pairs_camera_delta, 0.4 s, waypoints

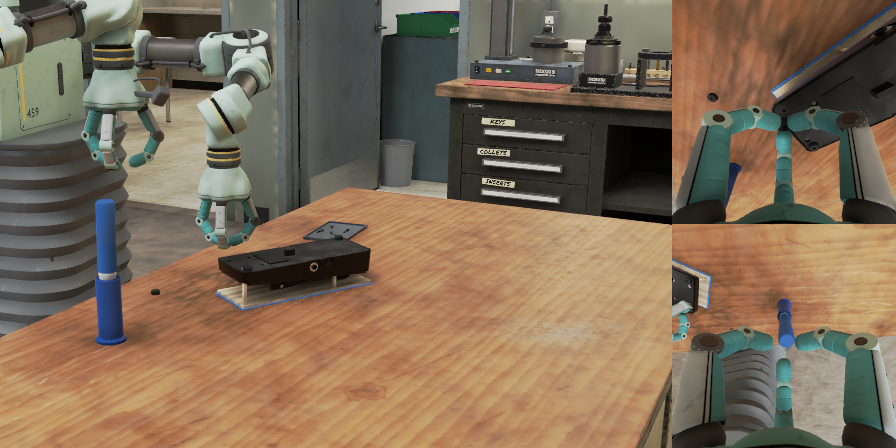R -325 -84 1450, -1 97 26, -89 11 -44, 28, tips 0 -22 133, 19 11 132, -19 11 132. L -198 41 1738, 0 97 25, 89 -11 44, 10, tips 0 13 131, 12 -6 131, -11 -6 131. Base. Camera 576, 0 -97 -26

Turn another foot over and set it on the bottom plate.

R: position x=+0 y=+0 z=+0 grip=+1 thumb thumb_x=+0 thumb_y=+0 thumb_z=+0 index index_x=+0 index_y=+0 index_z=+0 middle middle_x=+0 middle_y=+0 middle_z=+0 | L: position x=+0 y=+13 z=+4 grip=-10 thumb thumb_x=+0 thumb_y=-7 thumb_z=-5 index index_x=-7 index_y=+5 index_z=-5 middle middle_x=+7 middle_y=+5 middle_z=-5 | base forward=+0 left=+0 turn_left=+0.0
